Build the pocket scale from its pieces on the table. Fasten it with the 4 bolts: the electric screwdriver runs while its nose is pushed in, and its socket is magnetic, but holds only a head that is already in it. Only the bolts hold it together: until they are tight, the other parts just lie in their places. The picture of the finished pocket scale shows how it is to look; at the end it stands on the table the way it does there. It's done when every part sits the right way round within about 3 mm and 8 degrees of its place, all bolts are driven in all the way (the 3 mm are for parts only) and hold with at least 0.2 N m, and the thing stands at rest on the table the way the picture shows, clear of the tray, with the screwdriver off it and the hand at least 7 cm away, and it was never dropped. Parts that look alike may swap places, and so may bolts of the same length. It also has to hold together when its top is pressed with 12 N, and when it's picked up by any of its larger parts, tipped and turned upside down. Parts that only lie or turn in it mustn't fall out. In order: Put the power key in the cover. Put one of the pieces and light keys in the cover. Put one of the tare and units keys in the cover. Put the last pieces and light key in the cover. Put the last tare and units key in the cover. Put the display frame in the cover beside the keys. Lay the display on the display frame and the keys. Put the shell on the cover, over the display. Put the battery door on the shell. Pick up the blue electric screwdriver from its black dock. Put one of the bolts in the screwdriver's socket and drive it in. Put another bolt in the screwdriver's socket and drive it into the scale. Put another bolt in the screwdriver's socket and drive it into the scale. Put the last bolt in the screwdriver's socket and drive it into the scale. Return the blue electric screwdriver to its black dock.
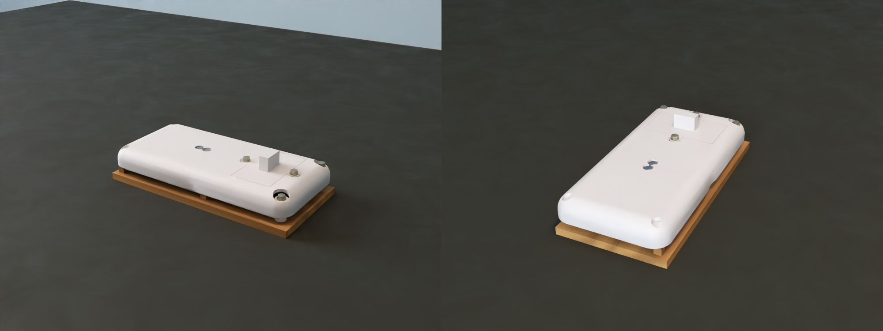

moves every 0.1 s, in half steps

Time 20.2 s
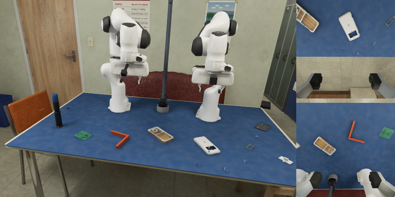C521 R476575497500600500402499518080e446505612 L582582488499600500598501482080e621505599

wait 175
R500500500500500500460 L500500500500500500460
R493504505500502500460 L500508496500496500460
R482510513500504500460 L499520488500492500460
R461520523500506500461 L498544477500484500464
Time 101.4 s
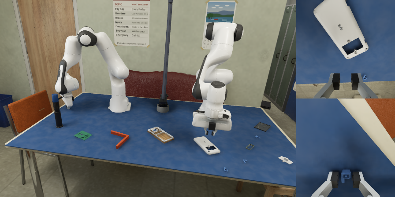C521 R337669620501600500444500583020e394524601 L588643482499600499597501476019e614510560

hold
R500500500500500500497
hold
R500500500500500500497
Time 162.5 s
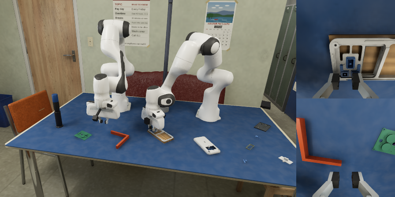C521 R435643511500600501403500524021e444510592 L509664531500600500559500419021e581526550

L525442481500494500500
L550438467500488500500
L570450455500486500500
L586470445503486499509
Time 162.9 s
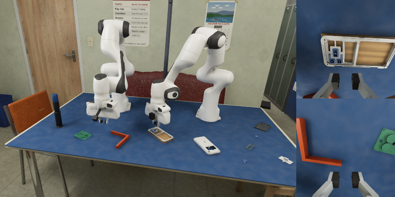C521 R435643511500600501403500524021e444510592 L518652524499600499564500424021e591517556

L590484442503486499500
L591492443501484498500
L590498442501484498500
L588500441500486500500
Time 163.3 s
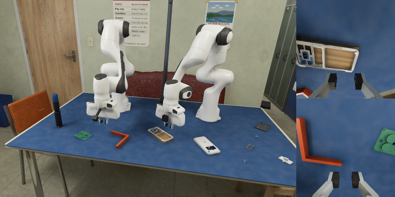C521 R435643511500600501403500524021e444510592 L537650512499600500572500431030e599514557

L587502443500486500500
L586500445498486499500
L590498442499486497500
L590498442501486498500
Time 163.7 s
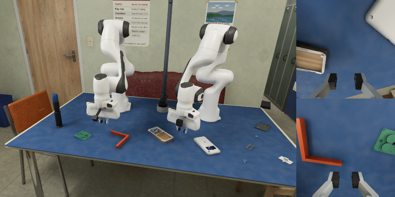C521 R435643511500600501403500524021e444510592 L555650500499600500579500438030e605513557

L589498440500484500500
L589500440500486500500
L589502440500486500500
L587504443501486498500
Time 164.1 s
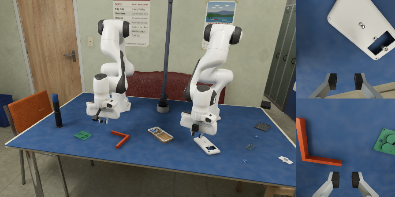C521 R435643511500600501403500524021e444510592 L574650487499600500585501447030e610513554

L587504443499484497500
L587502443498486499500
L587500443500486500500
L586500445500486500500
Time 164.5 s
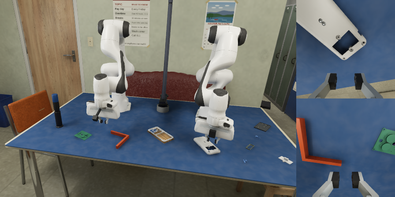C521 R435643511500600501403500524021e444510592 L592651475499600500590501456030e616515549

L587500443498486499500
L589502444498486499500
L588502441500484500500
L589508440500484500500
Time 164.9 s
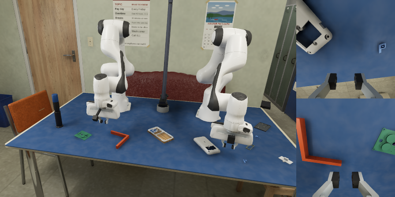C521 R435643511500600501403500524021e444510592 L611651462499600500594501465030e621518544

L588516441500486500500
L579526450498488499500
L561536464498488499500
L539536475498490499500
